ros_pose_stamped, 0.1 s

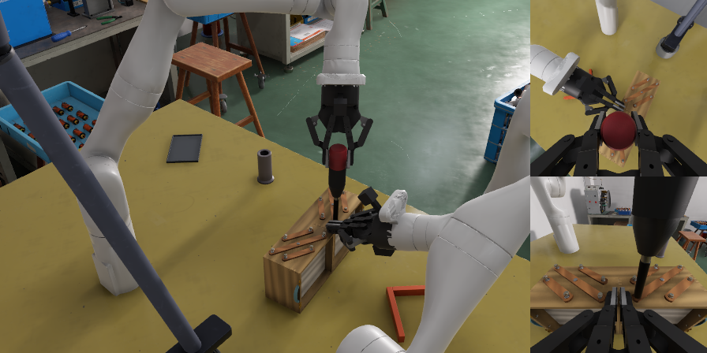R 389 -31 144, -13 92 -37, 99 14 0, 4. L 414 -5 303, -40 -30 -87, -59 81 0, 35. Camera -348 -544 945, 57 56 -60, 68 -73 -4
right_pose: {position: {x: 0.3889, y: -0.0315, z: 0.1435}, orientation: {x: -0.541, y: -0.624, z: -0.370, w: 0.425}}
right_gripper: {position: 0.0037}
left_pose: {position: {x: 0.4144, y: -0.0048, z: 0.3029}, orientation: {x: 0.299, y: -0.918, z: 0.081, w: 0.245}}
left_gripper: {position: 0.0354}

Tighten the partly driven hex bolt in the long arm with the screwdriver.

right_pose: {position: {x: 0.3878, y: -0.0322, z: 0.1387}, orientation: {x: -0.543, y: -0.627, z: -0.366, w: 0.421}}
right_gripper: {position: 0.0070}
left_pose: {position: {x: 0.4144, y: -0.0048, z: 0.3039}, orientation: {x: 0.300, y: -0.919, z: 0.079, w: 0.244}}
left_gripper: {position: 0.0205}
